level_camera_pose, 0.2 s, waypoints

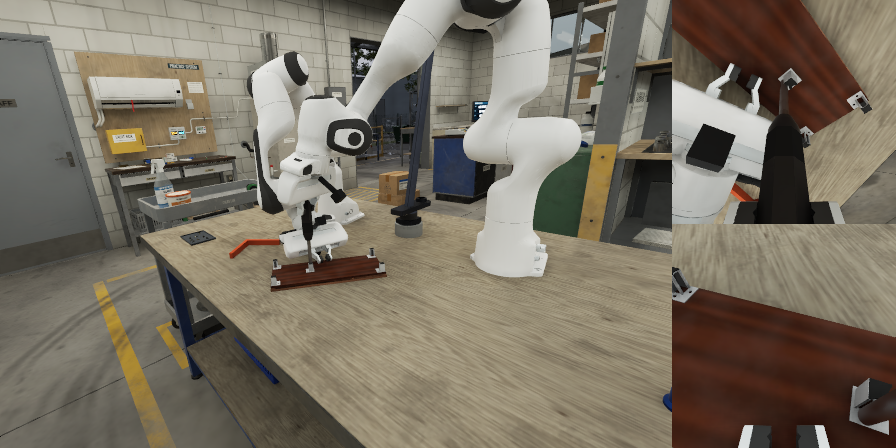R -62 377 869, 37 56 -74, -89 -1 -45, 14. L -94 212 829, -22 97 13, -55 -1 -83, 28. Camera 1168, -2 30 95, 100 7 0
R485594467537556426411499455014 L477553457478597513445499417028

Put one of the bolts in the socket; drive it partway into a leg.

R485595468537556426411499455014 L477553457478597513445499417000
